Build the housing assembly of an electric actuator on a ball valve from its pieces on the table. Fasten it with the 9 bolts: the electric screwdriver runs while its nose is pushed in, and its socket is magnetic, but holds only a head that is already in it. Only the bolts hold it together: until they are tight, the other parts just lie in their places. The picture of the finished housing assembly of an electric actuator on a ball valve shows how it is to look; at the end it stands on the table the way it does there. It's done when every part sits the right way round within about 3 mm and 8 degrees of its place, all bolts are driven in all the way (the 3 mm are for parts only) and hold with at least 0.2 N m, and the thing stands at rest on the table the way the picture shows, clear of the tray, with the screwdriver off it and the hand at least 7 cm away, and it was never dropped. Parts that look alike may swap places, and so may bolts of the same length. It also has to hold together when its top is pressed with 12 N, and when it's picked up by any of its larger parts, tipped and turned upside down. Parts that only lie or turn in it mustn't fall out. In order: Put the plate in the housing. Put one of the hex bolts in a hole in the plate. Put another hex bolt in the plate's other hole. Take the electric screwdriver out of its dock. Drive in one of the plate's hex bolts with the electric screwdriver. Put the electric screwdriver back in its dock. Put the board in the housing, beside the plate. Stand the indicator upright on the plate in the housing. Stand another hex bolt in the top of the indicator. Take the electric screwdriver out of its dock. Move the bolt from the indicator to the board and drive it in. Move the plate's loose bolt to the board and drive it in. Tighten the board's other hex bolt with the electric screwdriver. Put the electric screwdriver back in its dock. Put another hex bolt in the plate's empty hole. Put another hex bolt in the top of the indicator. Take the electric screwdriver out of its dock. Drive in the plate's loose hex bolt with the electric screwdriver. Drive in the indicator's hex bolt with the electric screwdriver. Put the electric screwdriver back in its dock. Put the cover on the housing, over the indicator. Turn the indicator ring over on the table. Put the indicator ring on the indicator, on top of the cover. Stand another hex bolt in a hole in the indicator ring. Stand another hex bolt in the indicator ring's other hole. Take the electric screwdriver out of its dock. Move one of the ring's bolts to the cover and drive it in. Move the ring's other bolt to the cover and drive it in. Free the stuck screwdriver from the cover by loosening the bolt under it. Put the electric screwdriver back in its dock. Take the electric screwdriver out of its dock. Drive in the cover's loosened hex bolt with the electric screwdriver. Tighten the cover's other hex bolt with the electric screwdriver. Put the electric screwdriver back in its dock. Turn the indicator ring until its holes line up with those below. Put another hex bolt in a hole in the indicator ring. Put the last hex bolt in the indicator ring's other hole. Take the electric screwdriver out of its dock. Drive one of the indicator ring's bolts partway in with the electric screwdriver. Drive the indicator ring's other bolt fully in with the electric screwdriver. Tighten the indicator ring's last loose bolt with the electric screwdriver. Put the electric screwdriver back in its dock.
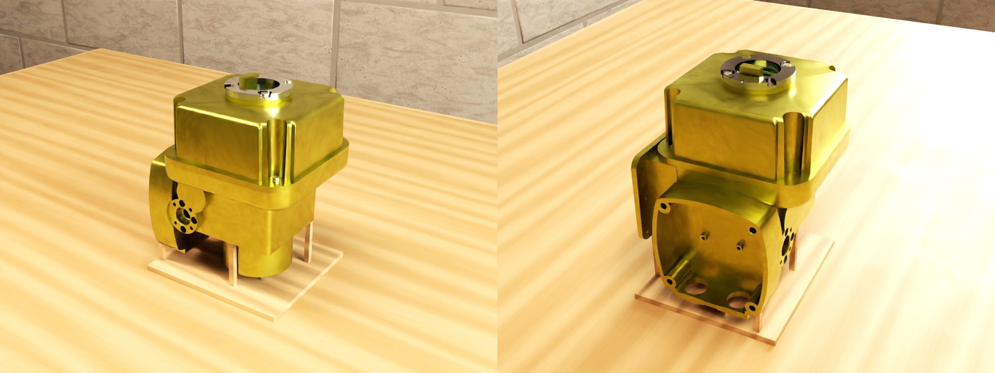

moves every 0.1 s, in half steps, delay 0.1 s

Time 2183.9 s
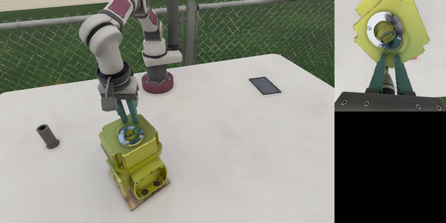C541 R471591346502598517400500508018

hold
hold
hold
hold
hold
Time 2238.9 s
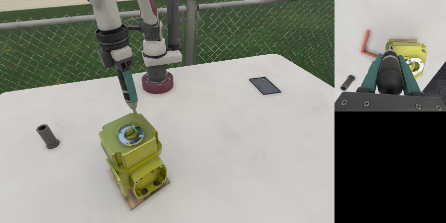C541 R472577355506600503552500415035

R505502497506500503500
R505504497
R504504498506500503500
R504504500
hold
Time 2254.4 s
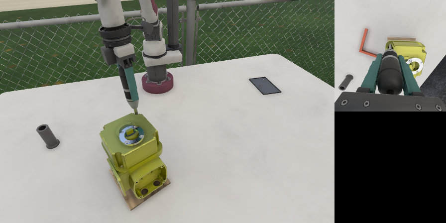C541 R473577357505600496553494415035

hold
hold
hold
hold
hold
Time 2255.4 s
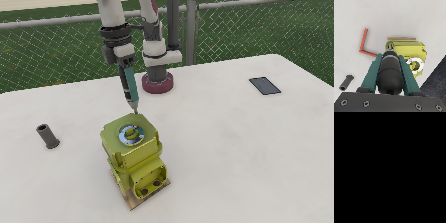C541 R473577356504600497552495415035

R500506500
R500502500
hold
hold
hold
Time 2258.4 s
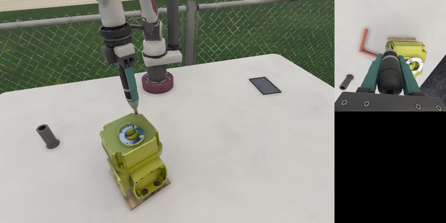C541 R473577356504600496552495415035

hold
hold
hold
hold
hold
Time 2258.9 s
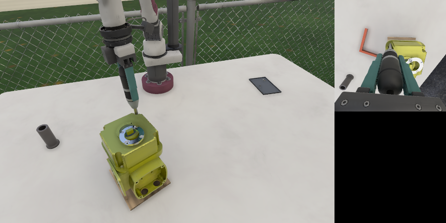C541 R473577356504600496552494415035

hold
hold
hold
hold
hold
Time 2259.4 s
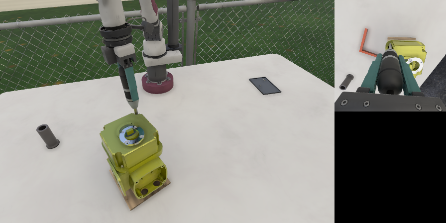C541 R473577356505600496552494415035

hold
hold
hold
hold
R500506500497500499521
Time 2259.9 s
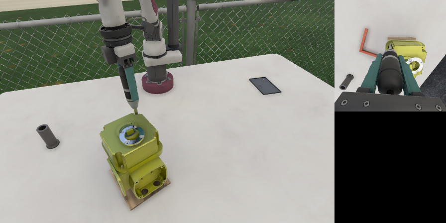C541 R473577356505600496552494415035

hold
hold
hold
hold
R500498500
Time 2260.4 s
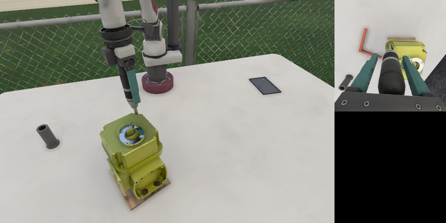C541 R473577356505600495552494415056

hold
hold
hold
hold
hold
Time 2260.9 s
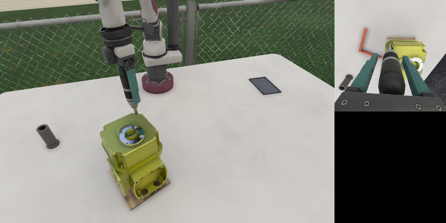C541 R473577356505600495552493415056

hold
hold
hold
hold
hold
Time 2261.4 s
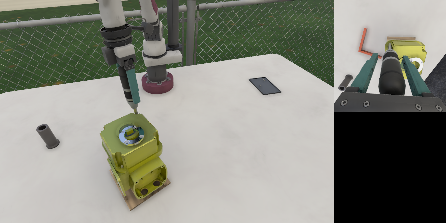C541 R473577356505600495552493415056

hold
hold
hold
hold
hold
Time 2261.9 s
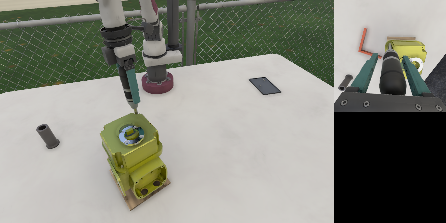C541 R473577356505600495552493415056

hold
hold
hold
hold
hold
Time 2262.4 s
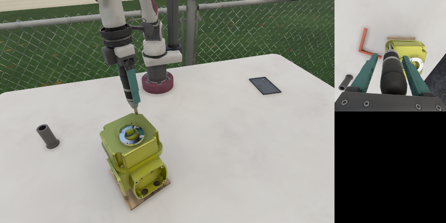C541 R473577356505600495552493415056

hold
hold
hold
hold
hold
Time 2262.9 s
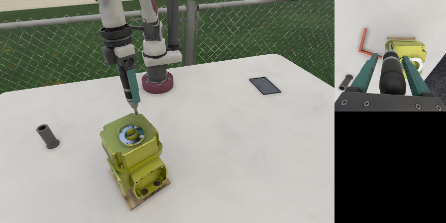C541 R473577356505600495552493415056

hold
hold
hold
hold
hold
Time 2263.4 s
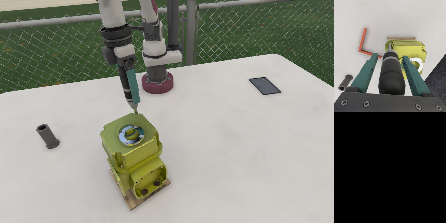C541 R473577356505600495552493415056

hold
hold
hold
hold
hold
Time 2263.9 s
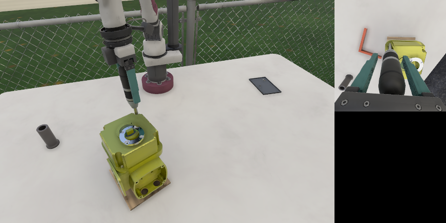C541 R473577356505600495552493415056

hold
hold
hold
hold
hold
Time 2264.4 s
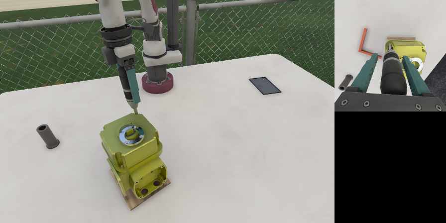C541 R473577356505600495552493415056

hold
hold
hold
hold
hold
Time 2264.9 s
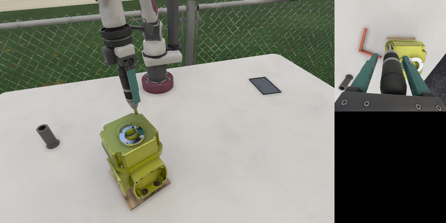C541 R473577356505600495552493415056

hold
hold
hold
hold
hold
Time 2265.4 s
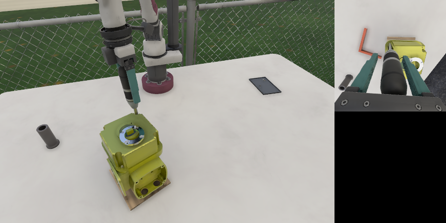C541 R473577356505600495552493415056

hold
hold
R504500503
R509498504
R514496509
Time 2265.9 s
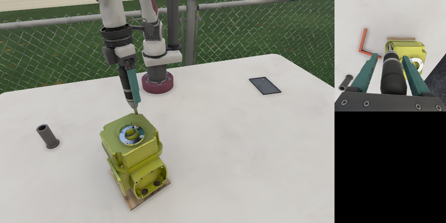C541 R474577357505600495552493415056

R517494511
R521494514
R522496515
R522494515
R523492517
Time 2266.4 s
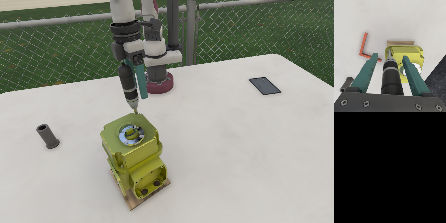C541 R479576360504600495552493415056

R523492517504500498500
R521486523506504490468
R518476533511506478500
R511466546516510462500
R503456553522516447500
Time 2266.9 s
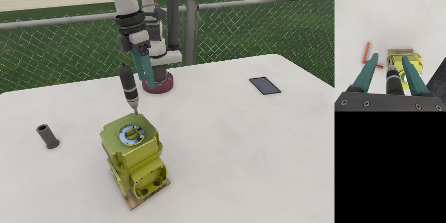C541 R484571368519598501547492412039

R500450555521522438500
R500452550518528433500
R500460541514534433500
R497470531509538436500
R493484520503544439500
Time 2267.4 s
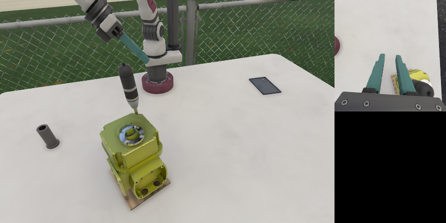C541 R483560380570572500516485402024

R490496507501548443500
R487512493497552449500
R482528484497558456500
R478542476495562462500
R475554466495564466500
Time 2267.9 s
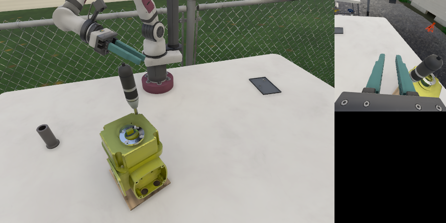C541 R479564378584534458460486409024

R472564461496566472500
R468572458499568478500
R468574458501566486500
R472570461504558491500
R479560466506546494500
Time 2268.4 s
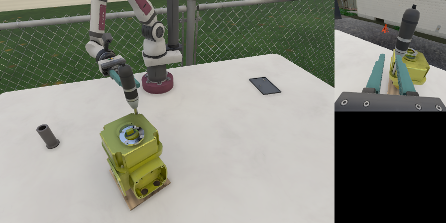C541 R471582367552519417416498446024

R490544469505532497500
R499528473502518499500
R505514479
R506506485
R504502491
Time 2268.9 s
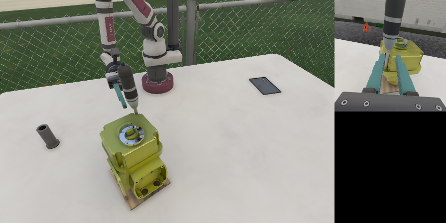C541 R470589361539520410408500460024

R502500495
hold
R502500499
hold
hold
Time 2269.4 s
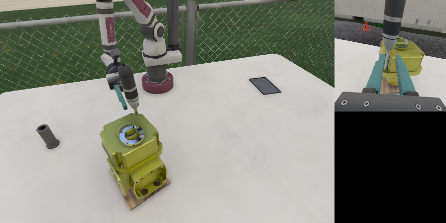C541 R470589360539520410408500460024

hold
hold
hold
hold
hold
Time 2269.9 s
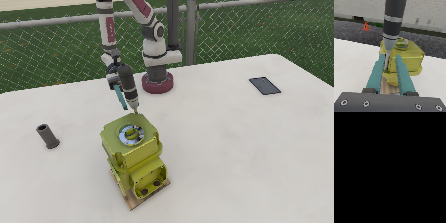C541 R470589360539520410408500460024

hold
hold
hold
hold
hold
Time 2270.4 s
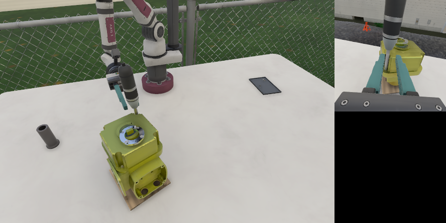C541 R470589360539520410408500460024

hold
hold
hold
hold
hold
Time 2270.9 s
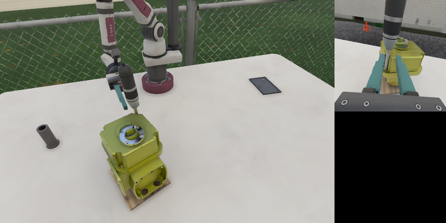C541 R470589360539520410408500460024

hold
hold
hold
hold
hold
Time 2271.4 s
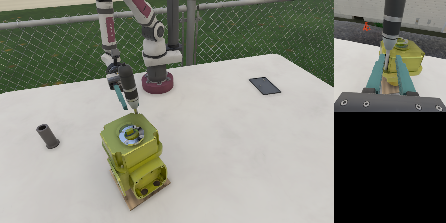C541 R470589360539520410408500460024

hold
hold
hold
hold
hold
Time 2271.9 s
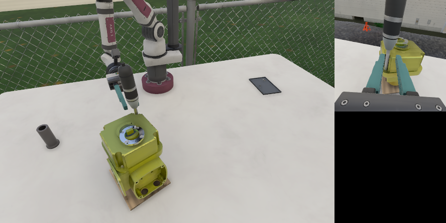C541 R470589360539520410408500460024

hold
hold
hold
hold
hold
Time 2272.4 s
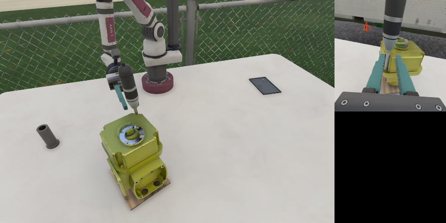C541 R470589360539520410408500460024

hold
hold
hold
hold
hold
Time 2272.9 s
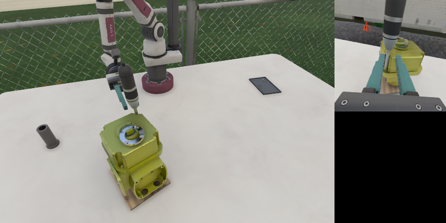C541 R470589360539520410408500460024

hold
hold
hold
hold
hold
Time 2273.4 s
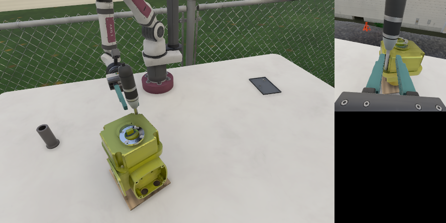C541 R470589360539520410408500460024

hold
hold
hold
hold
hold
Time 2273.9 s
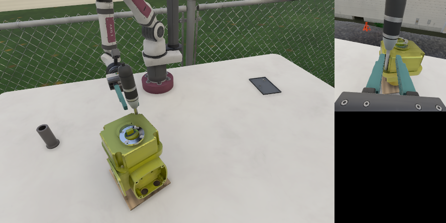C541 R470589360539520410408500460024

R500500500500500500505
R500500500497500499500
R502500499495500498500
R505498497491500496497
R507498496488500495500
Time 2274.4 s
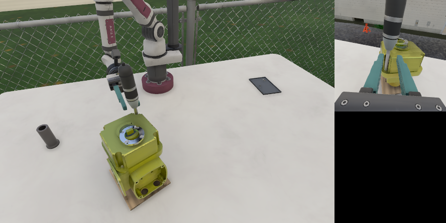C541 R471589360539516410408500460029

R507500496487500493500
R505500497488500495500
R504498498491500496500
R502498499
R502500499
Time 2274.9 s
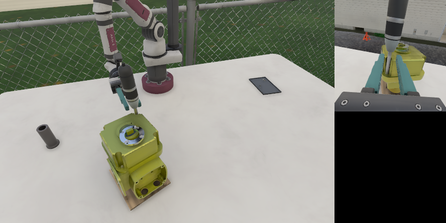C541 R472589359540507409408500460026

hold
hold
hold
hold
hold
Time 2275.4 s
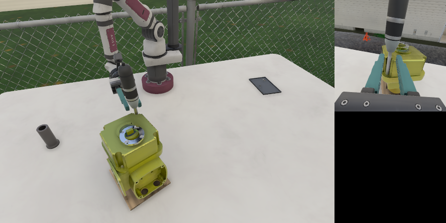C541 R472589359540507409408500460026

hold
hold
hold
R502500499
R504500495
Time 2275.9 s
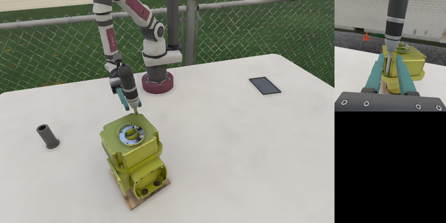C541 R472589359540507409408500460026

R503500494
R502500492
R504500491
R506500490
R505500488
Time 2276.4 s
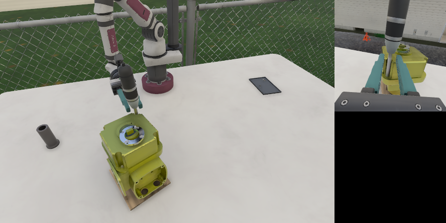C541 R473589357540507409408500460026

R503500489
R503500489
R506500490
R506500490
R504500491
